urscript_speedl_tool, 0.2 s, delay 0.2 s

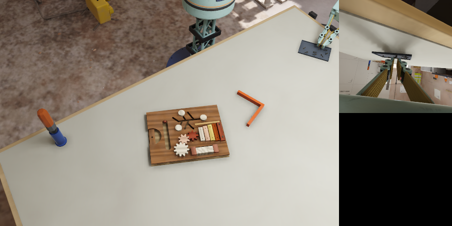R 752 1067 1119, -61 36 -70, 75 0 -66, 11. Base. Camera 1103, -1 83 55, 100 1 0

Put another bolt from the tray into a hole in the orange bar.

speedl(in_tool([0.013, -0.003, 0.001, 0.00, 0.00, 0.00]), a=5)
rq_move(239)
set_base([0.000, 0.000, 0.00])
